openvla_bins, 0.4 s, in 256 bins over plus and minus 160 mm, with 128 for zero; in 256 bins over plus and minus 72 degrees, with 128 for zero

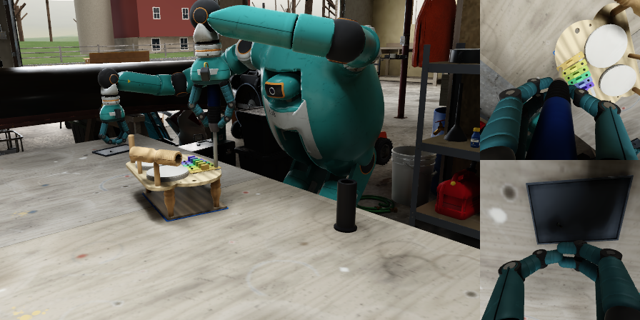R -450 -55 1556, 2 96 27, 67 -21 71, 0, tips 0 -5 128, 12 4 129, -12 5 130. L -61 -92 1011, 6 95 29, -99 2 14, 17, tips 0 18 145, 12 -18 146, -12 -14 147. Base. Camera 383, -3 -96 -26

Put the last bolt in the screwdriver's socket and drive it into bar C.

116 142 146 128 127 127 11 128 122 129 128 133 129 128 134 129 128 128 128 128 128 128 4 128 128 128 128 128 128 128 128 128 128 128 128
